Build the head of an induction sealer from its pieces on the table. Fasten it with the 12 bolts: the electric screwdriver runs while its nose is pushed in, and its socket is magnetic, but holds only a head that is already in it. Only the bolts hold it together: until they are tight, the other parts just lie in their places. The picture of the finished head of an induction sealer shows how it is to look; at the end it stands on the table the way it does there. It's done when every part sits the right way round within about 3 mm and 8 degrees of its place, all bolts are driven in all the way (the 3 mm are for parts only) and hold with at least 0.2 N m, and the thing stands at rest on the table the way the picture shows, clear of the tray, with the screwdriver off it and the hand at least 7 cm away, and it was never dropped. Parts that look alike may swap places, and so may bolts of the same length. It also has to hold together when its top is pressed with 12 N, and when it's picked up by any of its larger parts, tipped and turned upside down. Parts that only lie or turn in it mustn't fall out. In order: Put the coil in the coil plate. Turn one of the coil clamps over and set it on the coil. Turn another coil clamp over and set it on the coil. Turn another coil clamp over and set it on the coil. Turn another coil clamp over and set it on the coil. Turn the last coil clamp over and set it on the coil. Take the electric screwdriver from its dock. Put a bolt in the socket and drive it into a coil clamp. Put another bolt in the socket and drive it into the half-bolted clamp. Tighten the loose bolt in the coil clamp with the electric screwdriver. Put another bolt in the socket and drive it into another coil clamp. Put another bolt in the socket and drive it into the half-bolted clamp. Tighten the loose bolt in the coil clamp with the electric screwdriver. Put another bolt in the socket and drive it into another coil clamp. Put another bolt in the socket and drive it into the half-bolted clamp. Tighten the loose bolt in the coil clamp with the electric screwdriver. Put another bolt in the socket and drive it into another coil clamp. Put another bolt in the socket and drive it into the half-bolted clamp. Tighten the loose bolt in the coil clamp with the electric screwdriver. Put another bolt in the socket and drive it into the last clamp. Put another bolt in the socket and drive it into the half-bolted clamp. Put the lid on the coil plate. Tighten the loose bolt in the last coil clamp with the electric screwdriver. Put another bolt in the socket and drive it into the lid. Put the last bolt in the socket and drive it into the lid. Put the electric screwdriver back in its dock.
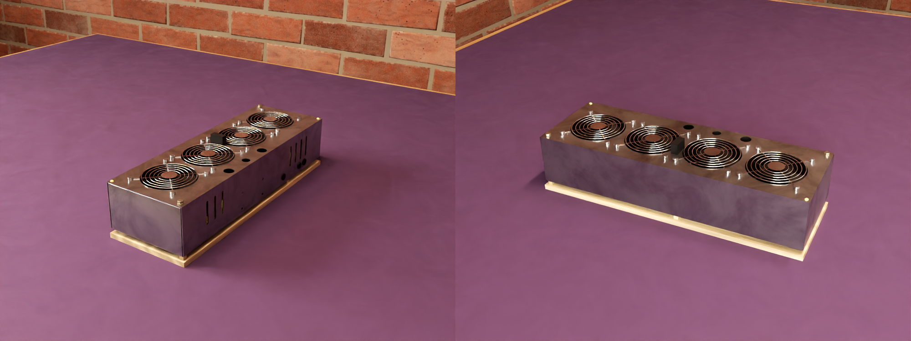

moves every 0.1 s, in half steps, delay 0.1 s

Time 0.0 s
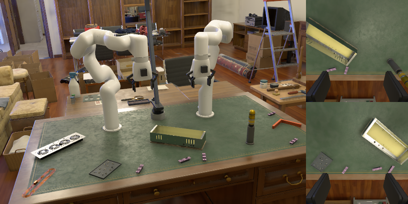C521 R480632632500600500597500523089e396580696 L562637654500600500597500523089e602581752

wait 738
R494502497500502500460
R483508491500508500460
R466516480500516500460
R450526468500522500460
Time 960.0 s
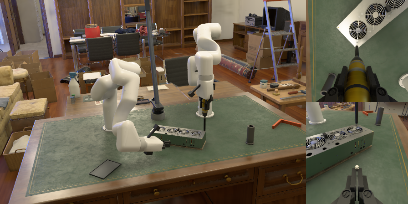C521 R510700602583530547550500413002e460607648 L564661633499600500454500589032e579575737

L490470494
L469460481
L445462467500502500500
L424472458
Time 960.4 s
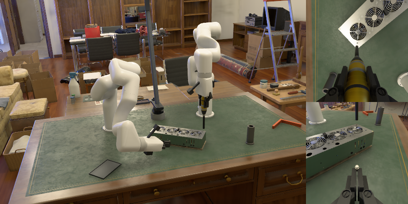C521 R509700602583530547550500413002e460607648 L560655631499600500454500589032e579575733

L413480452500502500500
L405488450
L404492448498504501500
L410498450
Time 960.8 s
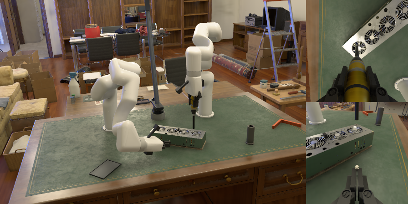C521 R510700602583530547550500413002e460607648 L542651621499600500456499590032e578577719

L410500445
L411500447500502500500
L412500451
L424502458500502500500
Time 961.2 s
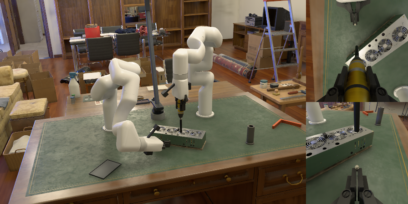C521 R509700602583530547550500413002e460607648 L524651610499600500457499590032e574582702

L438508468498502501500
L464510477498502501500
L480512484
L492508493
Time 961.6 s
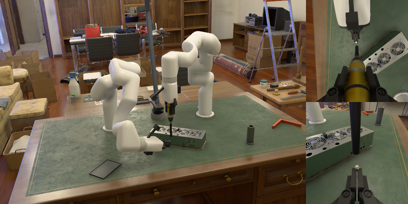C521 R510700602583530547550500413002e460607648 L513653604499600500459500591032e570587694

hold
L500496500
hold
hold
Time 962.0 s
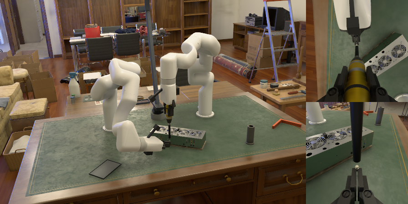C521 R509700602583530547550500413002e460607648 L513654603499600500459500591032e570587694

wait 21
L500500500
L497510499
L497518499
L497518499
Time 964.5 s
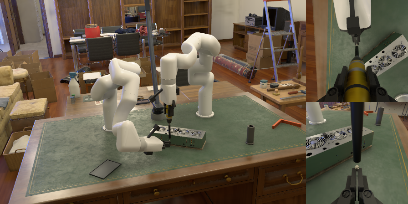C521 R509700602583530547550500413002e460607648 L512656603499600500459500591032e570588693

R500498500 L499508498
L500504500
hold
L503502501
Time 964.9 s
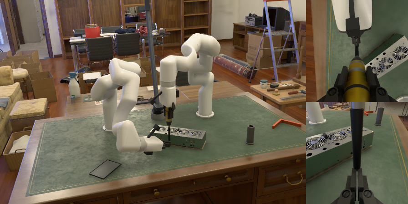C521 R509699602583530547550500413002e460607648 L512658603499600500459500591032e570588693

L502502499
hold
hold
hold
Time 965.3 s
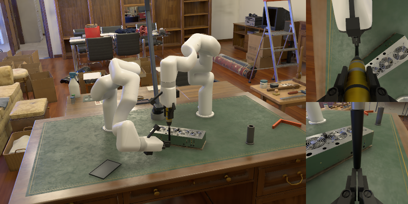C521 R510700602583531547550500413002e460607648 L512658603499600500459500591032e570588693

hold
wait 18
L500502500500484500500
L500500500500464500500
L500500500500450500500
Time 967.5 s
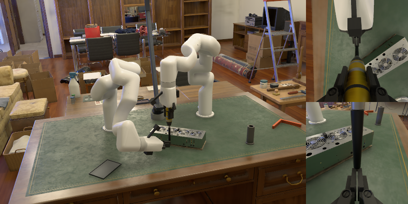C521 R510700602583530547550500413002e460607648 L512658603499600500448500586032e570588694

L501500502500442500500
L500502500500434500500
L499500498500432500500
L499500498500464500500
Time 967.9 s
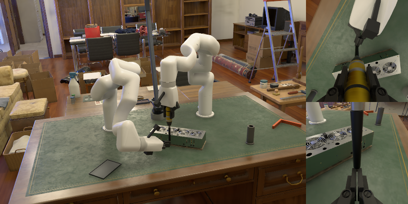C521 R510699602583531547550500413001e460607648 L512658603499600499416500555032e569588694

L500500500500502500500
L500498500500494500500
L502498499500458500500
L500498500500432500500
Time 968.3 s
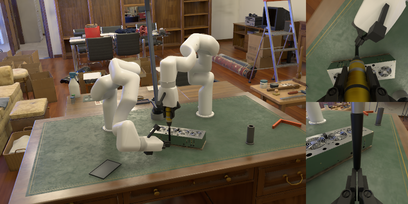C521 R510699602583530547550500413002e460607648 L513658603499600499409500542032e568587695

L500498500500426500500
L500498500500424500500
L500498500500424500500
hold
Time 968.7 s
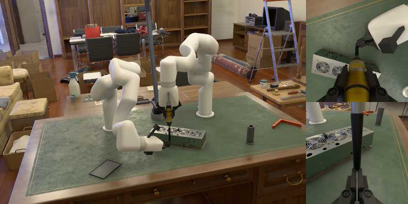C521 R510699602583530547550500413002e460607648 L513658603499600499400499490032e567587695

L500500500500496500500
L500500500500516500500
L500498500500508500500
L499496498
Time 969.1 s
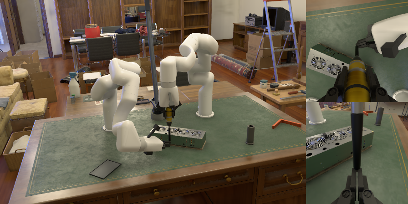C521 R510699602583530547550500413002e460607648 L513658603500600499401499490032e567587695

R500500500
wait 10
L500496500
hold
hold
hold
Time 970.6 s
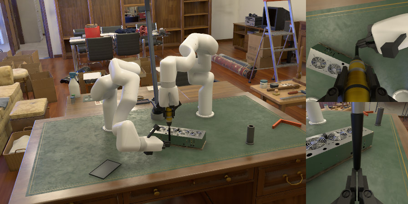C521 R509699601583530547550500413002e460607648 L513658603500600499401500489032e567587695

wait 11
L500498500
hold
R500502500498500501514
R500502500498500501510
hold
L500500500
hold
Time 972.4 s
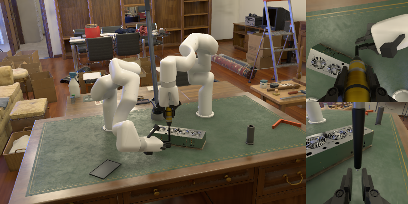C521 R509700602583531547550500413016e460607648 L513658603500600499401499489032e567587695

hold
hold
hold
hold
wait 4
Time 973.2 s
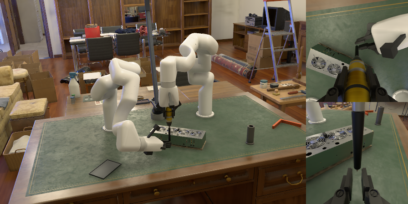C521 R509700602583531547550499413016e460606648 L513658603500600499401500489032e567587695

hold
hold
hold
hold
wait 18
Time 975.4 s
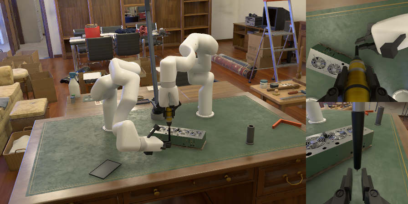C521 R509700601583531547550499413016e460606648 L513658603500600499401500489032e567587695

hold
hold
hold
hold
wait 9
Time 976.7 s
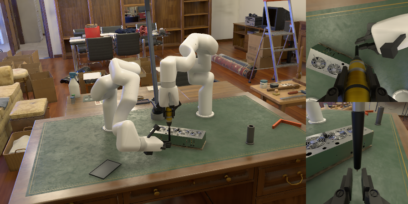C521 R509700601583531547550499413016e460606648 L513658603500600499401500489032e567587695

hold
hold
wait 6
Re494496497
Re477490492
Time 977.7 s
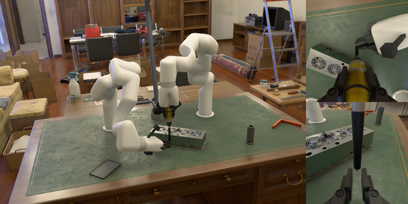C521 R509700602583531547550500413016e460606648 L513658603500600499401500489032e567587695

Re463484487
Re457484485
Re464486488
R500498500
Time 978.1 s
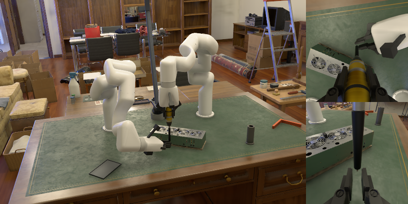C521 R510700602583530547550499413016e452603645 L513658603500600499401499489032e567587695

hold
hold
hold
hold
hold
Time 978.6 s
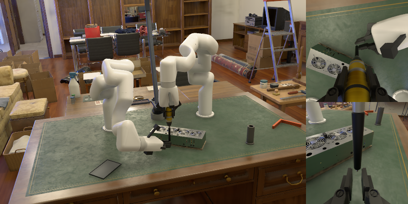C521 R510699602583531547550500413016e452603645 L513658603500600499401500489032e567587695

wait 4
R499500498 L500496500
R489502492 L500486500
R475502484e510512494 L497476504
R459494477e513514495 L490476515
R459478477e511508499 L478486535
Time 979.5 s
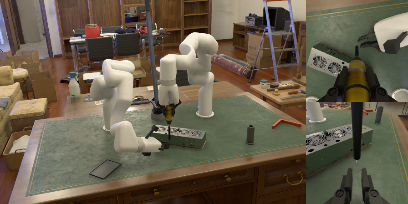C521 R505699599583531547550500413016e453605644 L512655604499600499401499489032e567587696

R470452483e510492513 L463496557
R482430492500500504500 L452496570
R473424485495502524500 L445498582
R450438473491506542500 L448502580
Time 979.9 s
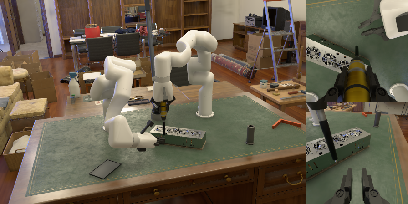C521 R499688596581537546549502413016e453599650 L503654617500600499401499489032e567583703

R460462479494504533500 L466498554e488490532
R485486494 Le481496524
R498502501500500504500 Le479500516
Le478500515
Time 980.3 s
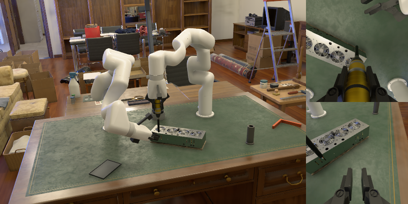C521 R494683593576550543546506412016e452594655 L499655624500600499401500489032e564582709

Le478500517
Le478502517
Le477502515
Le475504516
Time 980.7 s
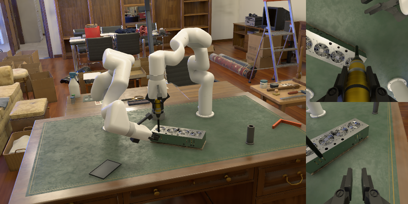C521 R494683593575550543546506412016e452594655 L499654624499600499401499489032e559582712

Le473504517
R498502501
Re485494497
R498500501501500502524e475490496 L500498500
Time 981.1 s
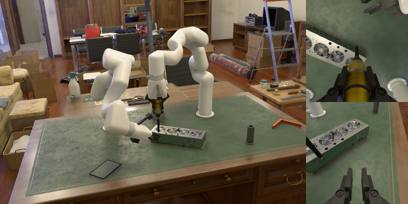C521 R494683593575550543546506412016e451594655 L499654624500600499401499489032e556583714

R474496487494504522500 L483500523
R439492470486510552500 L462500556
R412490453478516572500 L448500575
R404496448477520577500 L453500568
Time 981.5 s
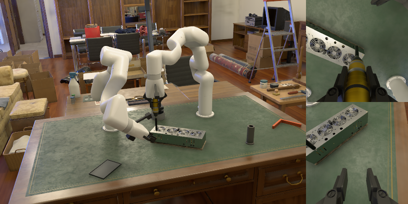C521 R483682587560573533538511408040e448588662 L492655633500600499401499489032e558581717

R413504452476522576500 L472504543
R412504451472524573500e512486546 L482508529
R422504455473522566500 L491508517
R435502463476518555500
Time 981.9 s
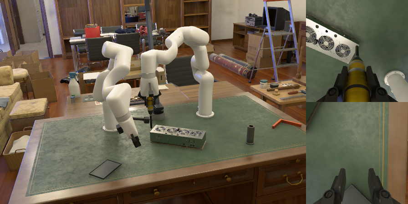C521 R466683578522597512517508402040e451585671 L488656640500600499401500489032e559580719

R455502473480514541500 L500498500
R469502481484510529500e511500515
R480500488491506517500
hold
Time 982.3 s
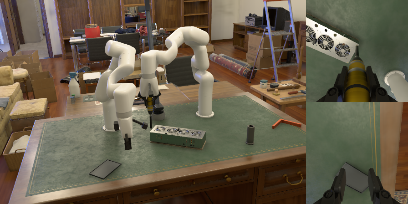C521 R459683573501600500508500400040e453586674 L488656640500600499401499489032e559580719

hold
hold
hold
hold
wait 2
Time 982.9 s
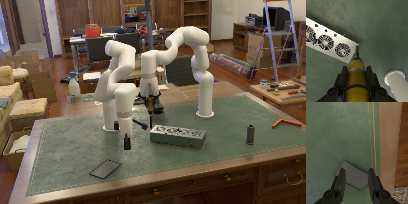C521 R459683573500600500508500400040e453586674 L488656640500600499401500489032e559580719

hold
hold
hold
hold
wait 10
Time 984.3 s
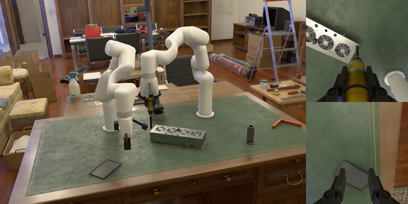C521 R459683573500600500508500400040e453586674 L488656640500600499401500489032e559580719

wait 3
L500500500
L498504501
L498510501
L499512503
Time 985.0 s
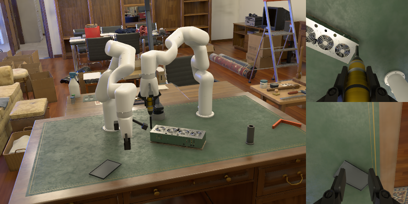C521 R459683573500600500508500400040e453586674 L488657640500600499401499489032e559580719

L501510502
L501506502
L500504500
L499502498
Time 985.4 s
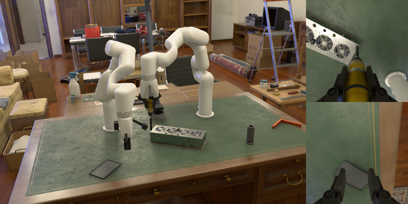C521 R459683573500600500508500400040e453586674 L488659640500600499401500489032e559580719

hold
L501498502
hold
L497498502
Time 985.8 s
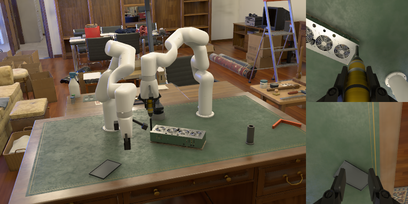C521 R459683573500600500508500400040e453586674 L488659640500600499401499489032e559580719

L496500500
hold
L502502499
L503502501
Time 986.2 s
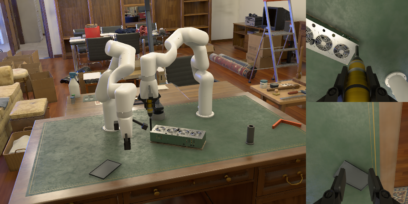C521 R459683573500600500508500400040e453586674 L487660640500600499401500489032e558581719

L504504503
L503502501
L500502500
L499500498
